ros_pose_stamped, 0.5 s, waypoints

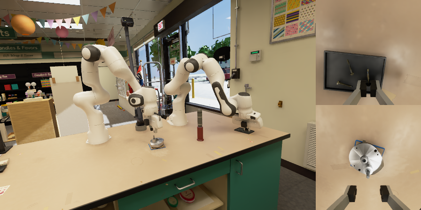R 389 -30 878, 0 3 -100, 99 12 0, 42. L 538 651 786, -7 25 -97, 96 27 0, 6. Camera 1318 -375 1227, -91 38 -18, 40 91 -7
right_pose: {position: {x: 0.3892, y: -0.0300, z: 0.8781}, orientation: {x: -0.665, y: -0.747, z: -0.011, w: 0.013}}
right_gripper: {position: 0.0416}
left_pose: {position: {x: 0.5376, y: 0.6506, z: 0.7858}, orientation: {x: -0.599, y: -0.790, z: -0.078, w: 0.105}}
left_gripper: {position: 0.0062}

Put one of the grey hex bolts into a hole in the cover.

right_pose: {position: {x: 0.3870, y: -0.0514, z: 0.9528}, orientation: {x: -0.664, y: -0.747, z: -0.011, w: 0.011}}
left_pose: {position: {x: 0.5561, y: 0.6248, z: 0.8432}, orientation: {x: -0.621, y: -0.777, z: -0.047, w: 0.097}}
left_gripper: {position: 0.0002}
